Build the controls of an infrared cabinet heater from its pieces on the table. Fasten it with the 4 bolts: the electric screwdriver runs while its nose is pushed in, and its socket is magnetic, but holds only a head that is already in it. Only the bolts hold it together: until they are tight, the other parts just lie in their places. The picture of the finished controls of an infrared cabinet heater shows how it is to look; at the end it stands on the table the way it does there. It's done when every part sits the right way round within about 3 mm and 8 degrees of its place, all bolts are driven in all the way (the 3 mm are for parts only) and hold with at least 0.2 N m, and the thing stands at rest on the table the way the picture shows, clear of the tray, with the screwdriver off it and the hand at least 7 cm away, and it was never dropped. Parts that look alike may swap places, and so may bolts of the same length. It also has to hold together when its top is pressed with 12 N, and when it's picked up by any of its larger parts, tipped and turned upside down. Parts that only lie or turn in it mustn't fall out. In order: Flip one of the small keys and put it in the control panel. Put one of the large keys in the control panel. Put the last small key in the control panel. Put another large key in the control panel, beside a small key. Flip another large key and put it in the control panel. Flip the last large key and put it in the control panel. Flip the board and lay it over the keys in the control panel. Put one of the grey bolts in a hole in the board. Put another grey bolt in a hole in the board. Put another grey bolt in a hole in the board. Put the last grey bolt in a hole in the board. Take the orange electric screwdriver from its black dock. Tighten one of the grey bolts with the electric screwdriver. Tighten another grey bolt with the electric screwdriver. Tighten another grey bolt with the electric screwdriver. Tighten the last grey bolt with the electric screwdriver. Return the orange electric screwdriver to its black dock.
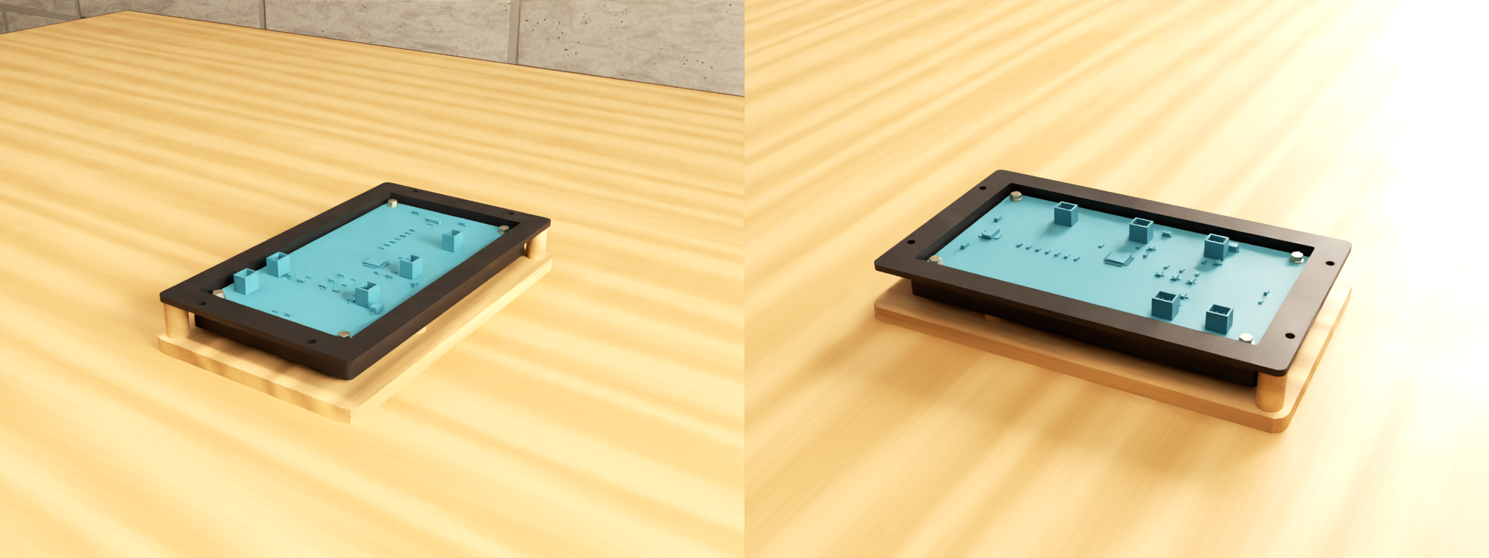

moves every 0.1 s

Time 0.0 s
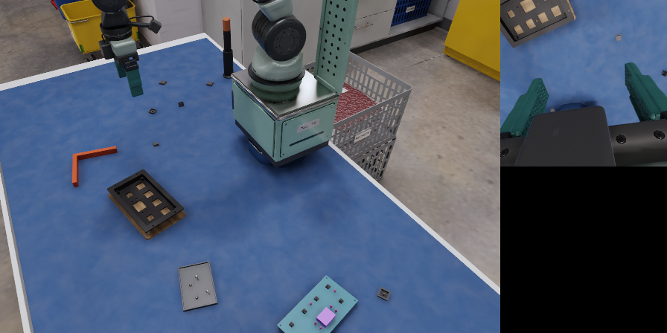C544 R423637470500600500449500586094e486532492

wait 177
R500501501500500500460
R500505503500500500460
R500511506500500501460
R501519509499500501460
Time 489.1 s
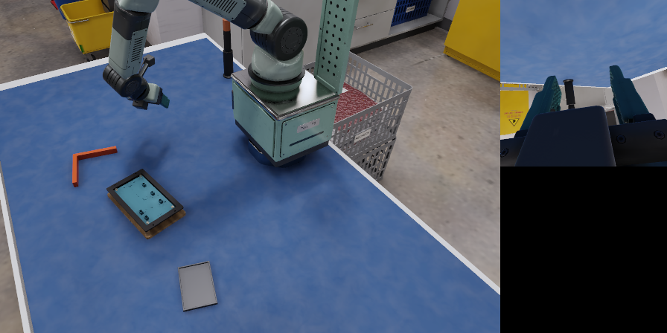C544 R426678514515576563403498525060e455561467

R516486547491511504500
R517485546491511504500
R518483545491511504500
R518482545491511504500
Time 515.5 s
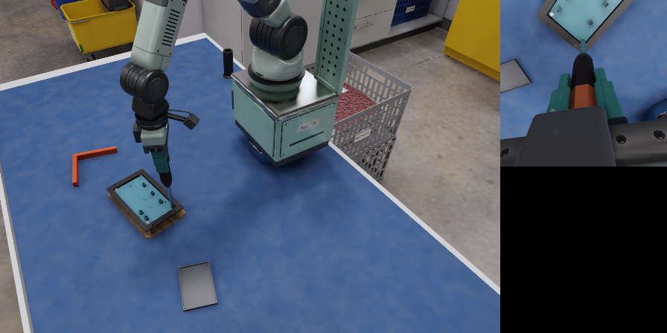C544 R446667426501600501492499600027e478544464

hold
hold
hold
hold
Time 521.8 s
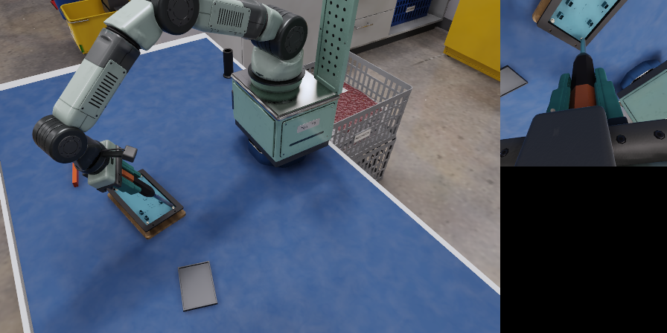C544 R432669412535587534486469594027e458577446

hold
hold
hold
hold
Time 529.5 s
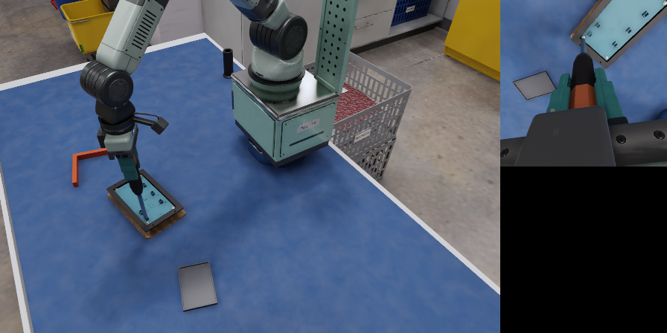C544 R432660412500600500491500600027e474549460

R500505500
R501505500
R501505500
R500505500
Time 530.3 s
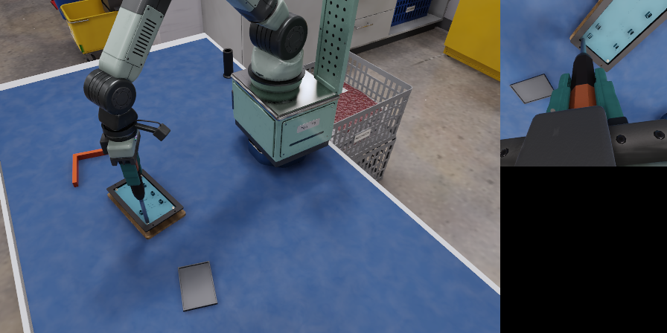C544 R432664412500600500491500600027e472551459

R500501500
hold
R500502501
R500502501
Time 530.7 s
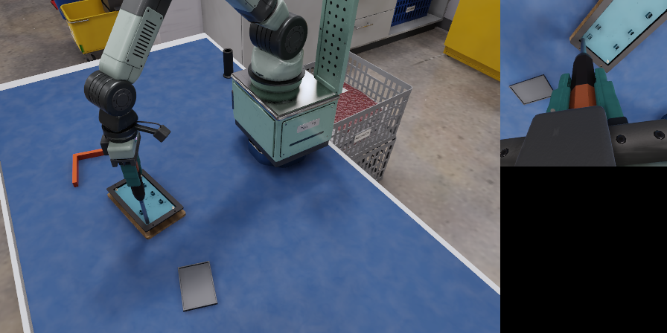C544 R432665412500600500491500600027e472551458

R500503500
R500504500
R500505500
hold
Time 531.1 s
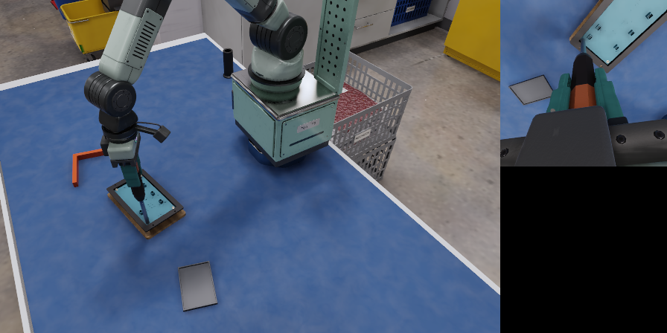C544 R432665412500600500491500600027e472551458

R500505500
R500505500
R500506500
R501506500
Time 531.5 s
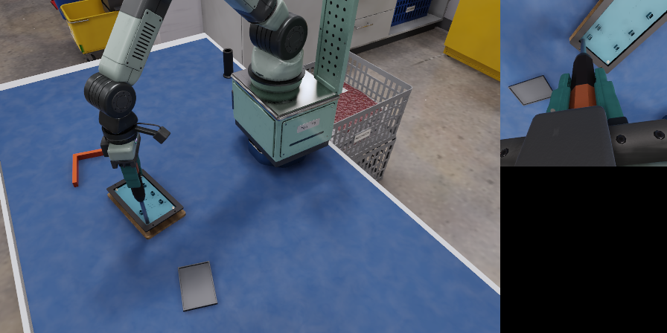C544 R432666412500600500491500600027e472552458

R501506500
hold
hold
R500506501
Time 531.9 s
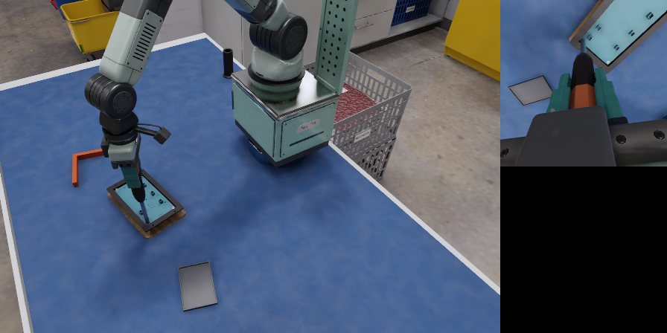C544 R432666412500600500491500600027e472552458

hold
hold
R500506500
hold
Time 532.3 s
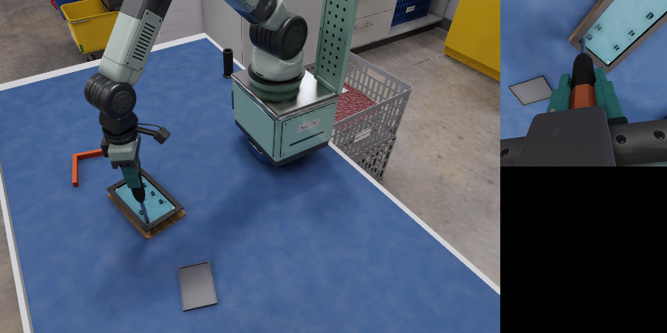C544 R432666412500600500491500600027e471552458

hold
R501506500
hold
R500506500
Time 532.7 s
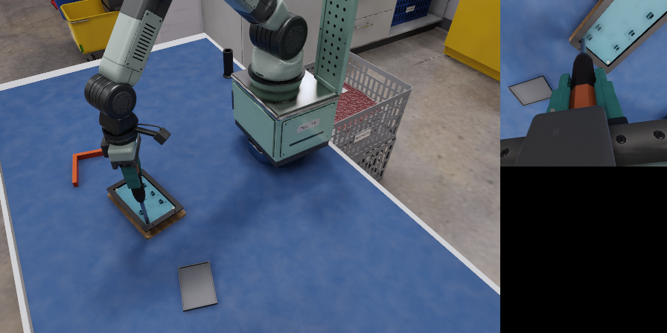C544 R432666412500600500491500600027e472552458

R500506500
hold
hold
hold
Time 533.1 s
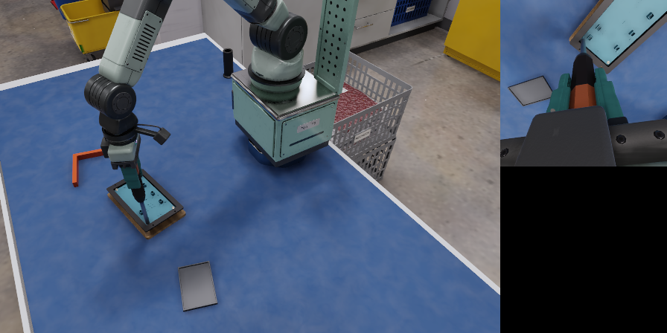C544 R432666412500600500491500600027e471552458

R501506500
R501507500
hold
hold
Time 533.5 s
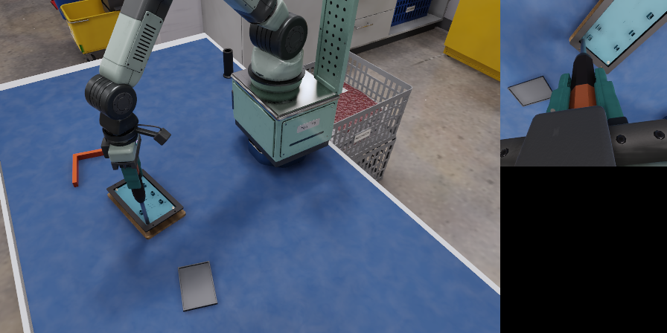C544 R432666412500600501491499600027e472552457

hold
hold
hold
R500506501
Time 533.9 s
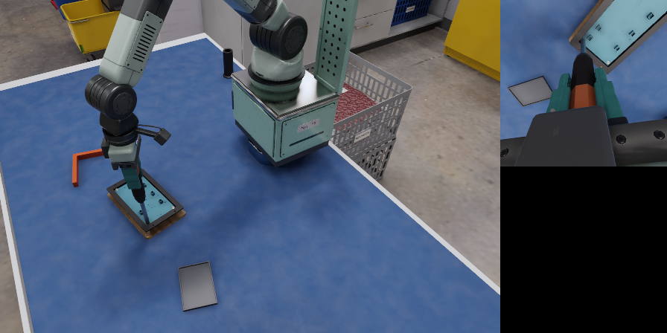C544 R432666412500600500491499600027e472552457

hold
hold
hold
hold
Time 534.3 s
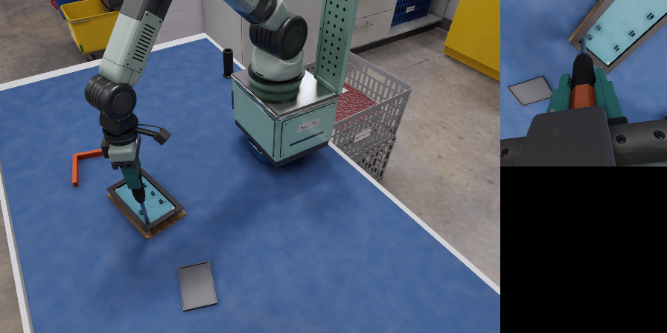C544 R432667412500600500490500600027e471552458

hold
hold
hold
hold
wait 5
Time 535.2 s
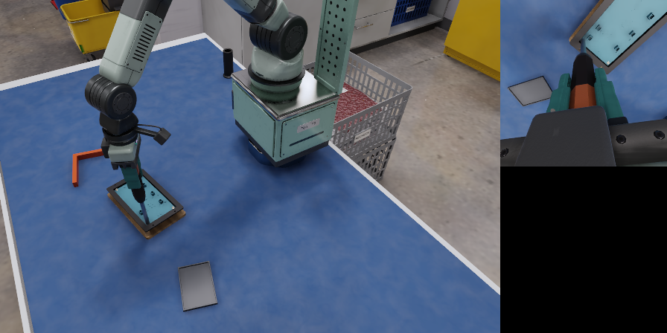C544 R432667412500600500491500600027e471552458

hold
hold
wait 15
R500503502499500500500
R500499504497500500500
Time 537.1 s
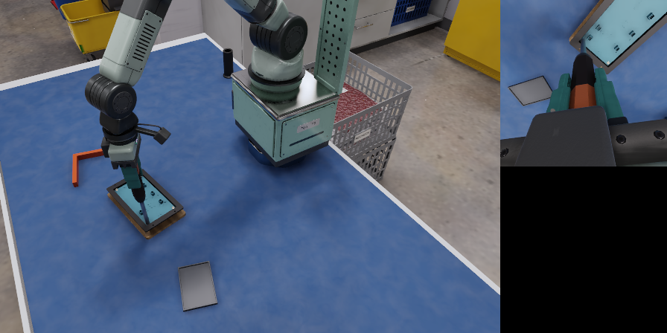C544 R432666413500600499491501600027e471552458

R500498508495500500500
R501499511493500500500
R501500515491500501500
R501501518489501500500
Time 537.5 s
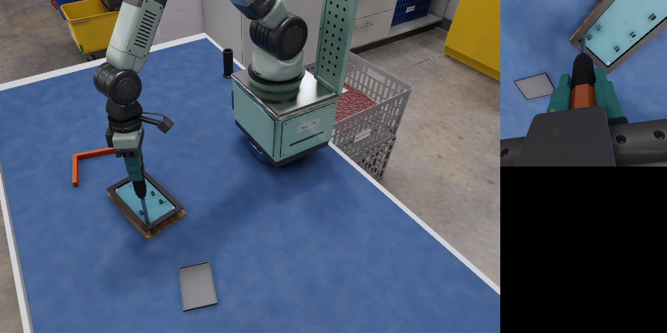C544 R433666418499599487491513599027e470548466

R500503520487500500500
R501504522486500500500
R501505521487500500500
R501505520487500500500
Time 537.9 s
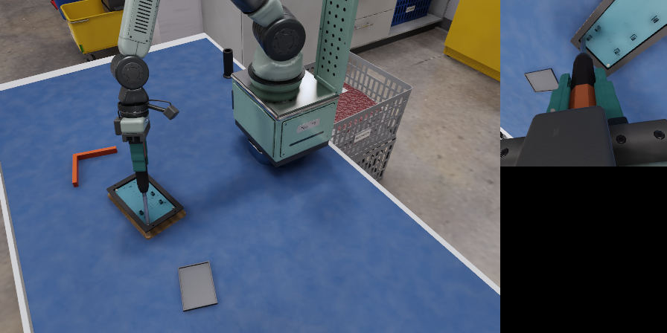C544 R433667425499595468491532594027e463546483

R501505519488500500500
R501505516490500500500
R501502511491500500500
R500497506494500500500
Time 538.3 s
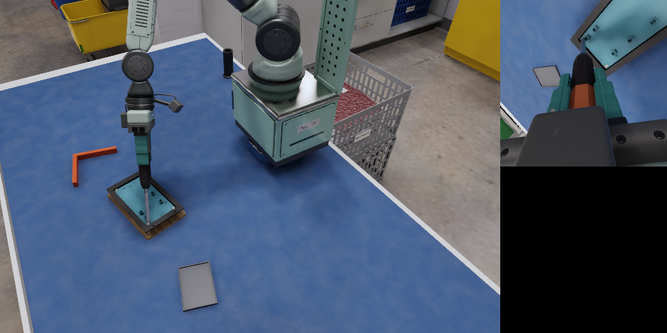C544 R433669432499588452491547588027e454551502

R500496503
R499497501499500500500
hold
hold
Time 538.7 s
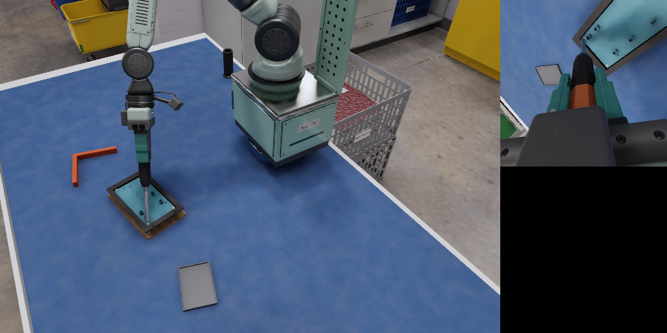C544 R433668432499587451491548587027e454551505

hold
hold
hold
hold
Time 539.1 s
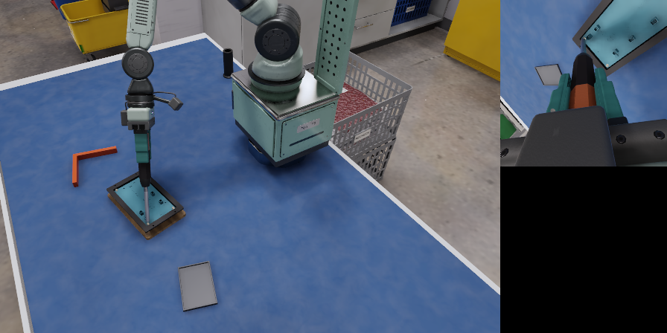C544 R433668432499587451491548587027e454551505

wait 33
R498496501
R496490502502500500500
R488485505507500500500
R479484507512500500500e520483471
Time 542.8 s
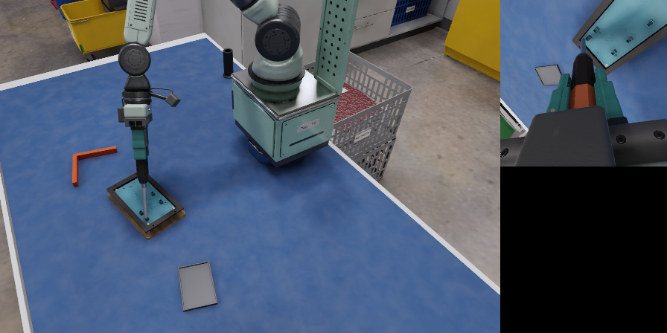C544 R431665433499589455491545589027e458548502

R468482510516500500500
R461479513520500499500
R459479514521500500500
R460480512519501500500
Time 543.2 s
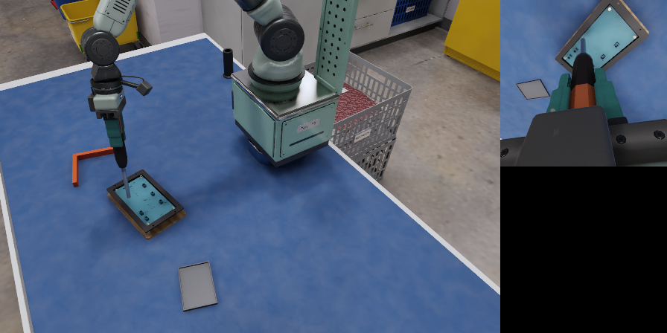C544 R416657438500598480491520598027e463545488

R467485510516501500500
R475489507513500500500
R483496505509499500500
R491504502
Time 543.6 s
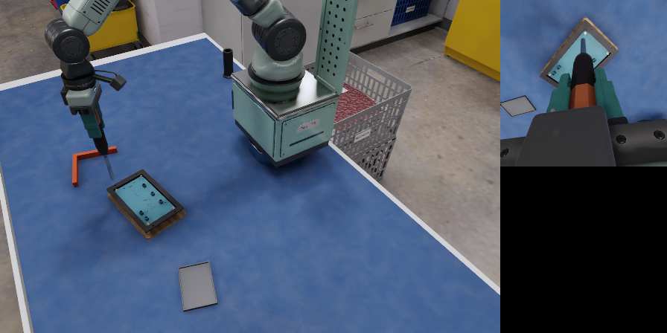C544 R405653441500600499491501600027e461549480

R497508501
hold
hold
hold
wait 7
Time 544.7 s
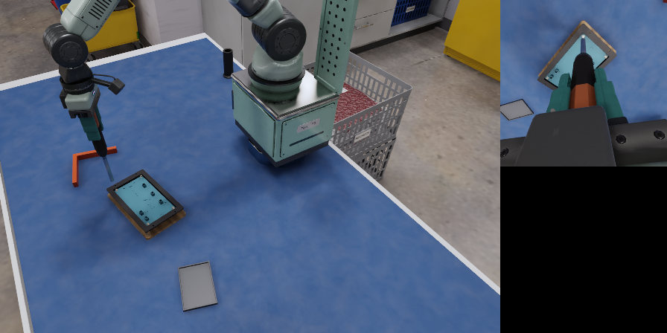C544 R404655441500600500491500600027e460550479

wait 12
R500500500
R500502500
R501504500
R501505500
R501505500
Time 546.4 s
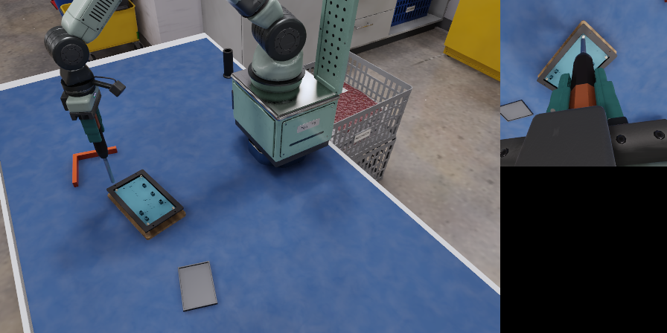C544 R404656441500600500491500600027e460550479

R500505500
R500505500
R500505500
R500505500
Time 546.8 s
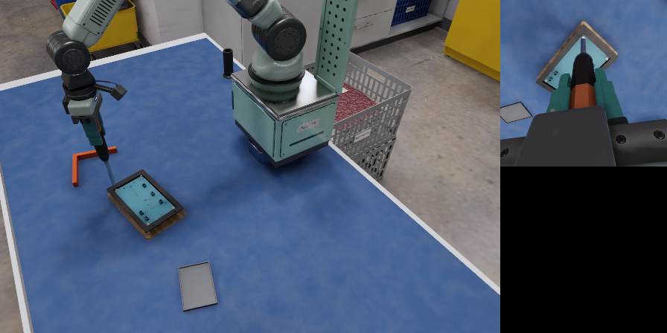C544 R404659441500600500491500600027e459551479

R500506501
R500506501
R500505500
R500504500
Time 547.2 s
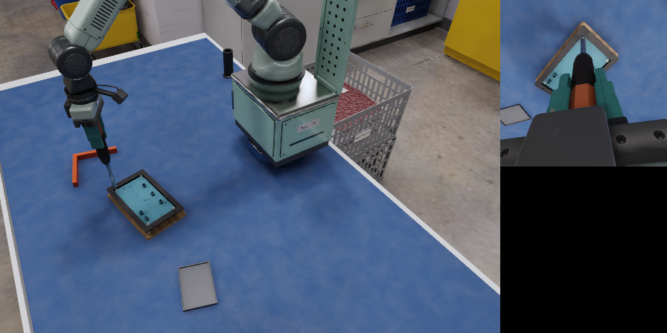C544 R404662442500600500491500600027e458552478

R500504500
R500504500
R500504500
R500502500
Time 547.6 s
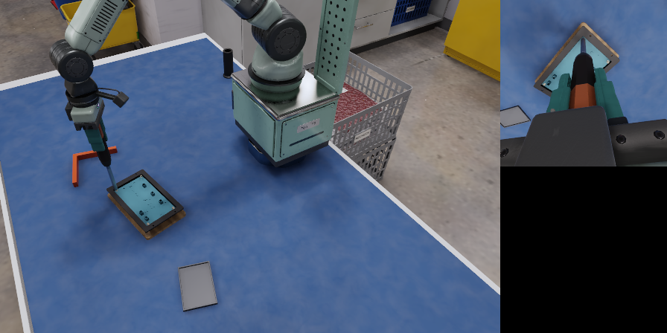C544 R405664442500600500491500600027e457553478

R500501500
hold
hold
R499501500
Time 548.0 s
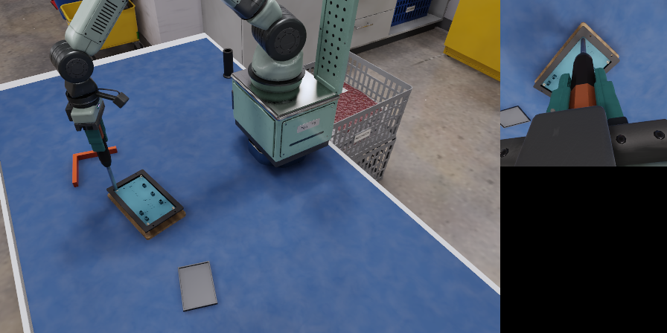C544 R405664442500600500491500600027e457553478

R499502500
hold
R500503500
R500503500
R500504500
R500505500
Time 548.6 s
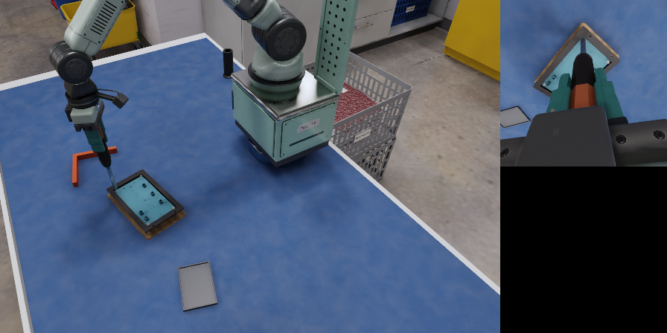C544 R404664441500600500491500600027e456554477

R500506500
R501506500
R501506500
R501505500
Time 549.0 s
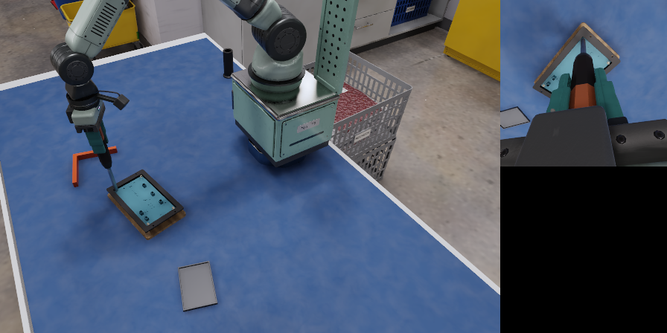C544 R405665441500600500491500600027e456554477

R500505501
R500506501
R500507500
hold
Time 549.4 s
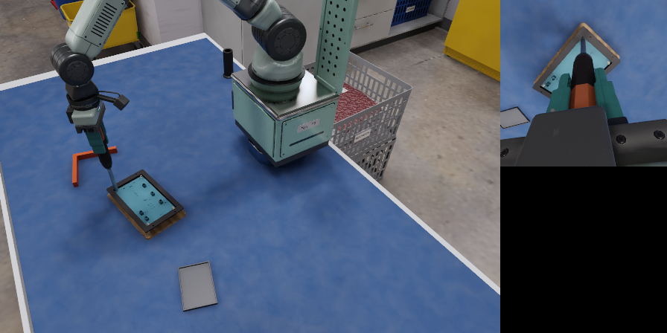C544 R405666441500600500491500600027e456554477

R500507500
hold
R500507501
hold
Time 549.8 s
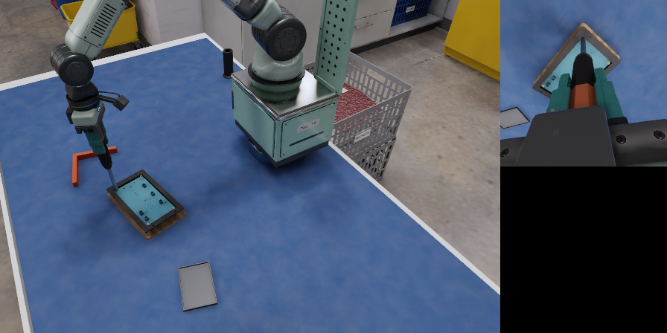C544 R404666441501600500491500600027e456555477

hold
hold
hold
R500507500
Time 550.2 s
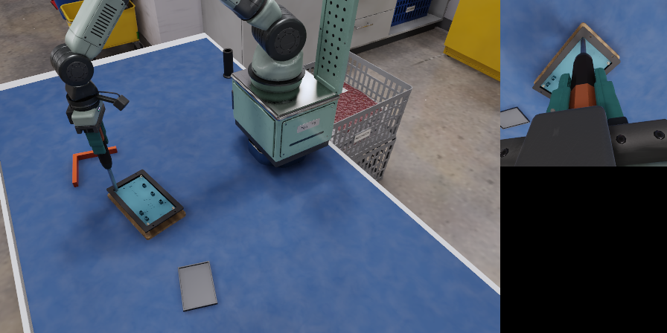C544 R404666441501600500491500600027e456555477

hold
hold
hold
hold
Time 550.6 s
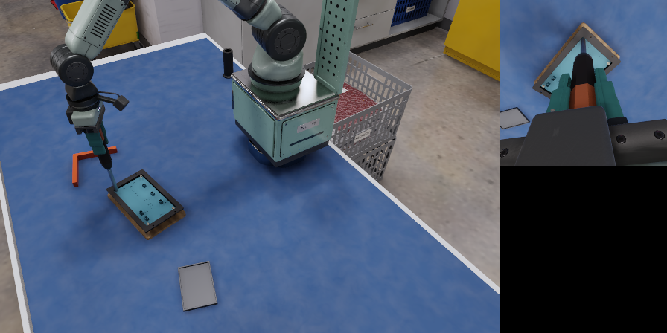C544 R404666441501600500491500600027e456555477

R500507500
hold
hold
hold
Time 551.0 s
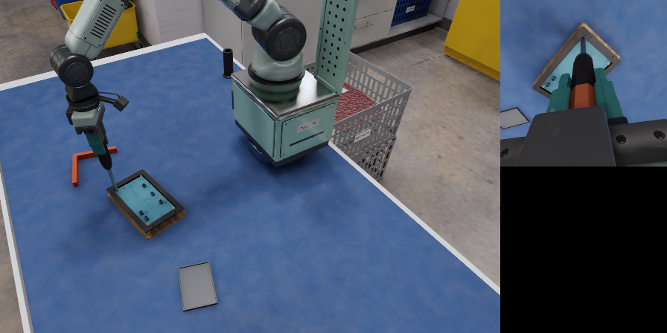C544 R404666441501600500491500600027e456555477

hold
hold
hold
hold
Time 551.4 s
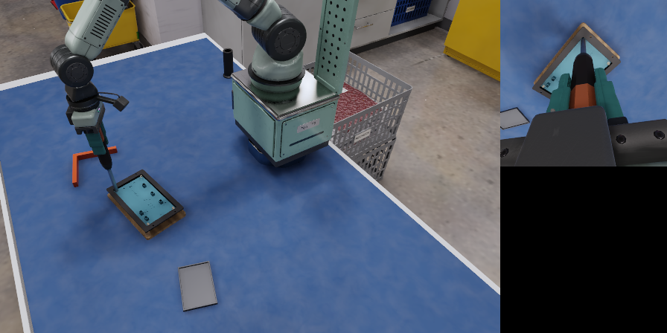C544 R404666441501600500491500600027e456555477

R501507500
hold
R500507501
hold
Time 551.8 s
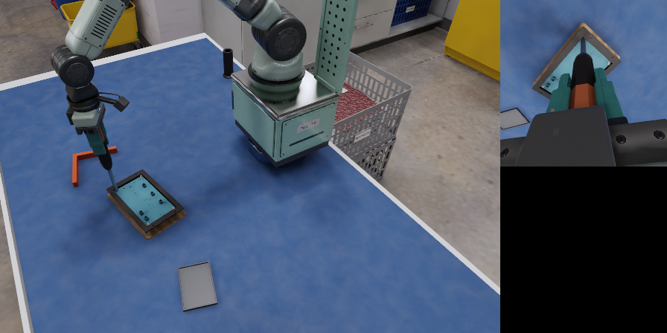C544 R405666441500600500491500600027e456555477

hold
hold
hold
hold
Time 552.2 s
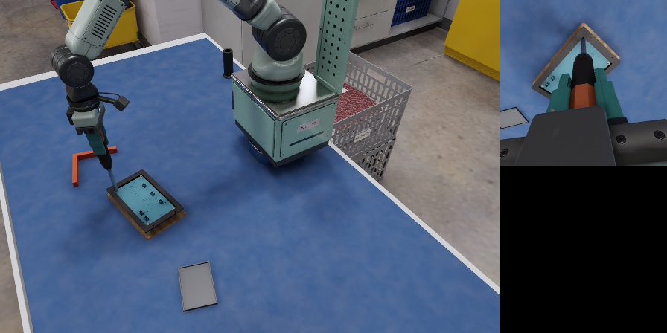C544 R404666441501600500490500599027e455555477

hold
hold
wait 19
R501505500500500502500
R504501499501500503500
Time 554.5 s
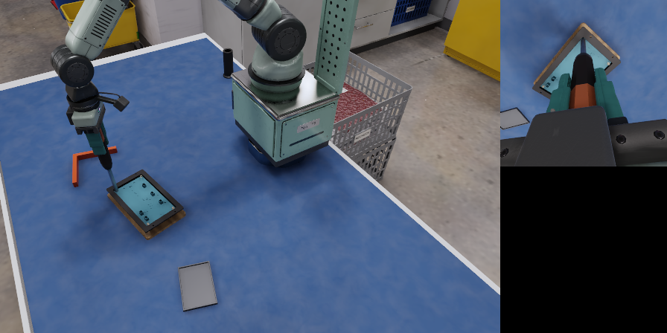C544 R405666441500600500491500600027e456555477

R507499497502500504500
R510499495503500506500
R513500493504500508500
R516501492505500510500
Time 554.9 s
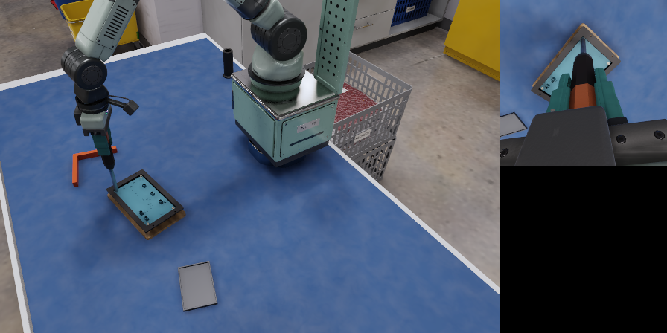C544 R408665440493600503491496600027e462551472

R517502491506500511500
R518504490506500512500
R518505490506500512500
R518505490506500512500e530501468
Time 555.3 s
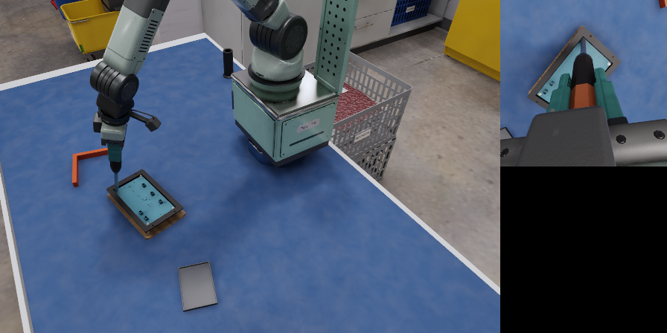C544 R415667436472595514493484598027e475549459

R517505491505500510500
R515505492505500509500
R512503494504500507500
R508498497503501505500
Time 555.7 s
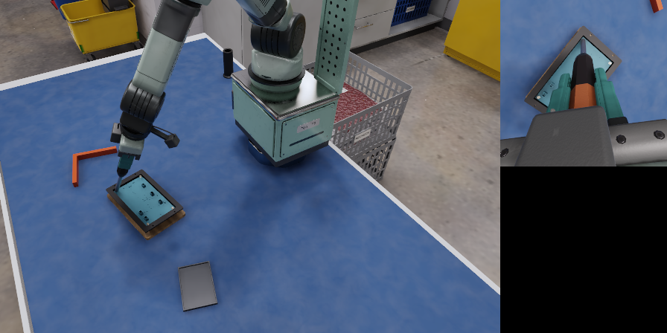C544 R421669433460589520495476597027e487551447

R504495499502501503500
R501497500501500502500
R500499500
hold
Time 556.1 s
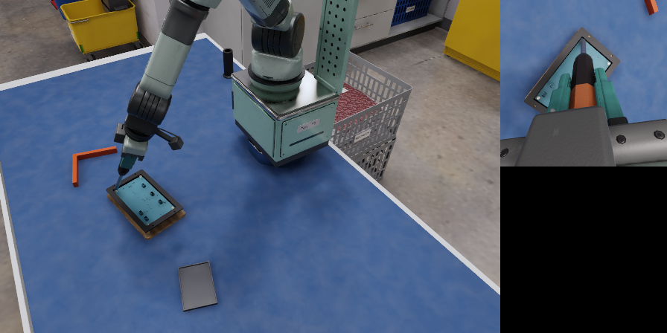C544 R422668432456587522497474597027e490551445

hold
hold
hold
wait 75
R500495501
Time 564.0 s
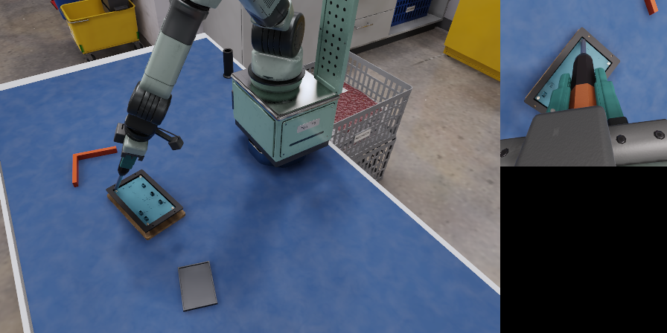C544 R422668433456587522497474597027e490551445

R500489502499500499500
R499482507497500495500
R498478514495499491500
R496475523493499486500
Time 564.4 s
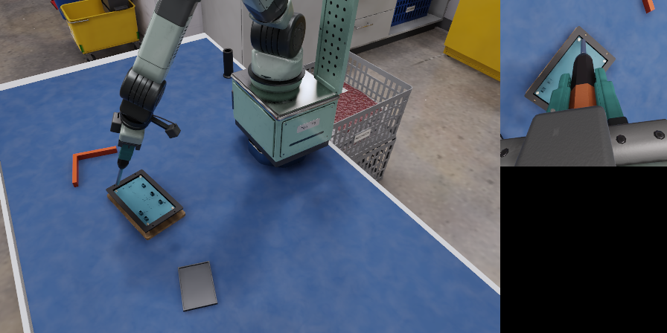C544 R422662436462591518495478597027e486545455

R494474530492499483500
R494476532491500482500
R495481532491500482500
R497489528492500484500
